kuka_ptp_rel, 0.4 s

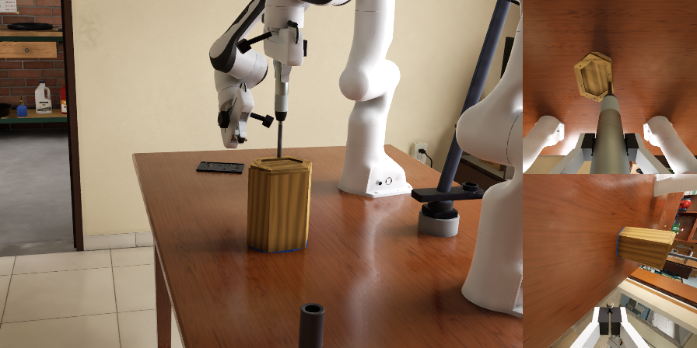R joints -49 1 31 149 56 67 -65, 442 -344 175, 0 81 -59, -11 59 80, 2. L joints -30 -13 72 113 13 72 38, 421 -41 396, 0 0 -100, 0 -100 0, 31. Camera 859 1436 626, -25 -92 -29, -97 25 3

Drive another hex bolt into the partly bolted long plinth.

R: PTP_REL {A1 2.49, A2 0.16, A3 1.13, A4 1.66, A5 8.39, A6 5.76, A7 23.50}
R: GRIP(4.4)
L: PTP_REL {A1 -0.15, A2 0.18, A3 0.23, A4 -0.04, A5 -0.16, A6 -0.08, A7 0.14}
L: GRIP(21.5)
